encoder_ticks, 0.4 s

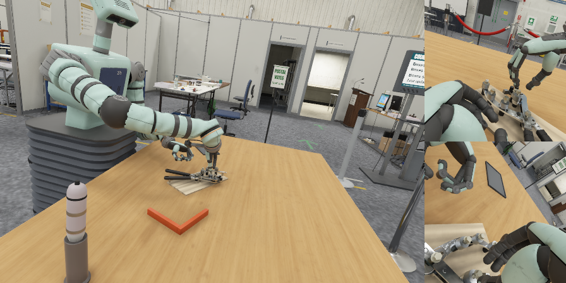R joints 75 40 -65 64 127 -66 -48, 603 -86 68, 10 5 -99, 0 100 5, 13, tips 12 26 104, 19 52 105, 5 52 105. L joints 17 3 -40 107 -10 -61 121, 483 -55 54, 44 -74 -50, -86 -51 0, 4, tips 15 -27 90, 15 -52 91, 5 -36 62. Torso joints 206. Base. Camera 739 -944 449, -16 94 -30, 97 21 14
2902,2500,1306,2774,3497,1302,1498,13,12,26,104,19,52,105,5,52,105,2243,2083,1597,3270,1932,1353,3430,4,15,-27,90,15,-52,91,5,-36,62,206,0,0,2048

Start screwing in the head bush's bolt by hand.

2891,2481,1312,2742,3500,1295,1468,13,12,26,105,19,52,105,5,52,105,2243,2083,1597,3270,1932,1353,3430,4,15,-27,90,15,-52,91,5,-36,62,206,0,0,2048
